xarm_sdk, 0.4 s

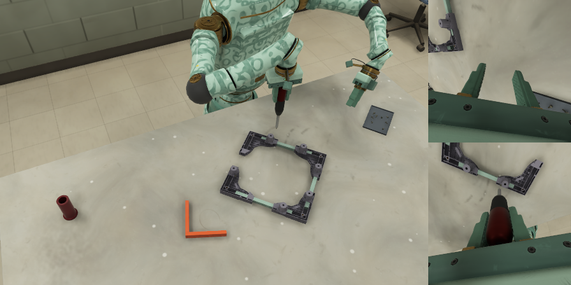R 434 -191 245, -2 7 -100, -47 -88 -5, 32. L 536 138 99, 10 -58 -81, -5 81 -59, 46. Base. Camera 1024 -966 1086, -51 42 -75, 63 78 0
right.set_servo_cartesian([434.4, -190.6, 245.4, -177.1, 2.9, -27.8])
right.set_gripper_position(244)
left.set_servo_cartesian([535.6, 137.8, 99.2, -144.1, 2.8, -174.5])
left.set_gripper_position(355)
base.move(0.0, 0.0, 0.0)

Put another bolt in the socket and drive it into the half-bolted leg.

right.set_servo_cartesian([419.8, -212.8, 221.4, -179.9, 1.2, -18.0])
right.set_gripper_position(0)
left.set_servo_cartesian([555.1, 170.7, 86.5, -160.0, 20.3, -215.1])
base.move(-0.1, 0.0, 0.0)
